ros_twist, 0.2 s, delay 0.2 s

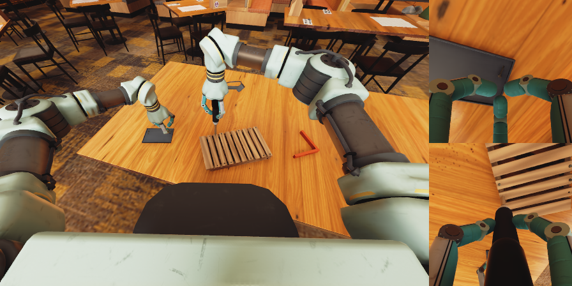R 556 10 183, 1 0 -100, -87 50 -1, 21, tips 0 -15 146, 22 13 146, -13 8 146. L 581 253 46, 10 -9 -99, 75 -65 14, 12, tips 0 14 132, 12 -7 132, -12 -7 133. Base. Camera 101 3 592, 58 1 -81, 2 -100 0

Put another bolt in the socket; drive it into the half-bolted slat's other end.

right_twist: {linear: {x: -0.002, y: 0.000, z: -0.012}, angular: {x: 0.00, y: 0.00, z: 0.00}}
right_gripper: {position: 0.007}
right_thumb: {thumb_x: 0.000, thumb_y: 0.000, thumb_z: 0.000}
right_index: {index_x: 0.000, index_y: 0.000, index_z: 0.000}
right_middle: {middle_x: 0.000, middle_y: 0.000, middle_z: 0.000}
left_twist: {linear: {x: 0.000, y: 0.000, z: 0.000}, angular: {x: 0.00, y: 0.00, z: 0.00}}
left_gripper: {position: 0.011}
left_thumb: {thumb_x: 0.000, thumb_y: 0.000, thumb_z: 0.000}
left_index: {index_x: 0.000, index_y: 0.000, index_z: 0.000}
left_middle: {middle_x: 0.000, middle_y: 0.000, middle_z: 0.000}
cmd_vel: {linear: {x: 0.000, y: 0.000}, angular: {z: 0.00}}
